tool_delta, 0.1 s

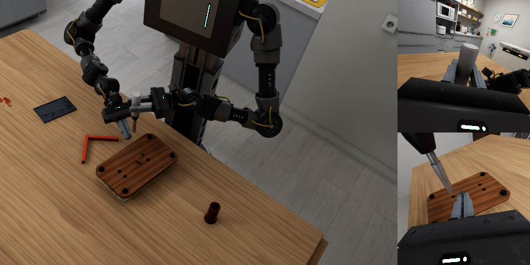R -78 1108 957, 48 39 -78, -85 0 -53, 3. L -68 947 956, -96 3 -28, -28 0 96, 30. Base. Camera 1250, 13 73 67, 99 -17 0

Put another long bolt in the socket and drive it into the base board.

R503487498503490498497 L501500500500500500470 B500500500
